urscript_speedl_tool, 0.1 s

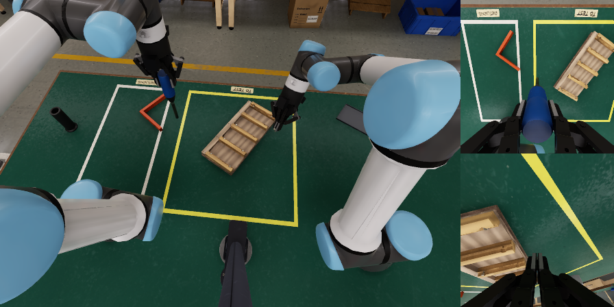R 181 769 530, -27 87 -41, 66 -15 -74, 1. L -190 534 528, 0 100 1, 99 0 -10, 35. Camera 845, 0 88 47, 100 0 0

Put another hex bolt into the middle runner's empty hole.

speedl(in_tool([-0.093, -0.099, 0.056, 0.00, -0.42, -0.48]), a=5) # right
rq_move(255) # right
speedl(in_tool([0.000, 0.000, 0.000, 0.00, 0.00, 0.00]), a=5) # left
rq_move(196) # left
